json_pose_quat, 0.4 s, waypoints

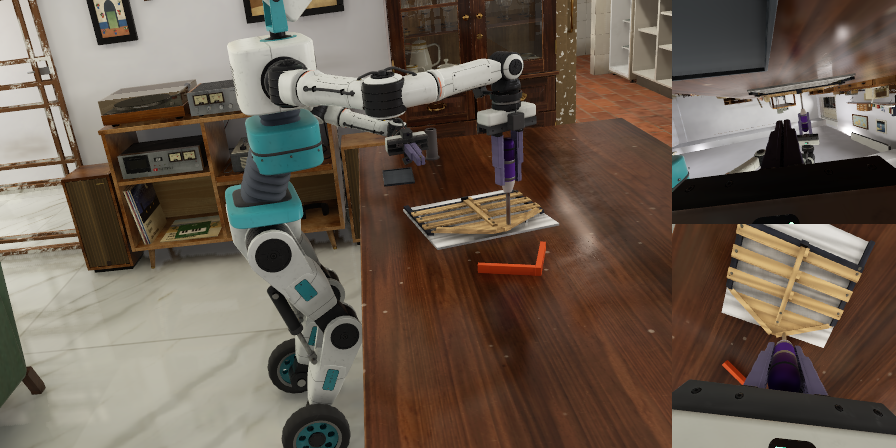R 505 -447 147, 0 -1 -100, 98 18 -1, 35. L 429 -18 90, -4 -99 -13, 100 -4 0, 2. Base. Camera -128 -1794 663, 14 92 -37, 97 -20 -13
{"right": {"position": [0.505, -0.447, 0.147], "rotation": [0.000, 0.639, 0.769, -0.004], "gripper": 0.035}, "left": {"position": [0.429, -0.018, 0.090], "rotation": [0.459, 0.540, 0.521, -0.477], "gripper": 0.002}, "base": [0.000, 0.000, 0.000]}

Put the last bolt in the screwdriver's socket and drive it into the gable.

{"right": {"position": [0.490, -0.428, 0.147], "rotation": [0.095, 0.639, 0.763, -0.023], "gripper": 0.000}, "left": {"rotation": [0.458, 0.540, 0.521, -0.477], "gripper": 0.000}}
